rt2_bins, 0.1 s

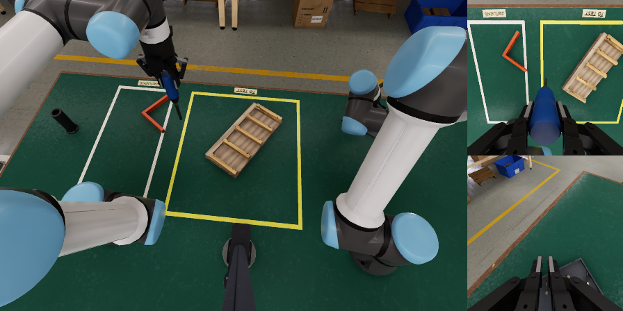R 610 -475 62, 39 -54 -75, -81 -59 0, 8. L 409 248 310, 0 0 -100, 0 -100 0, 35. Camera -96 7 845, 47 5 -88, 11 -99 0

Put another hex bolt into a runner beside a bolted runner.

0 126 129 127 128 128 128 228 128 128 128 128 128 128 196
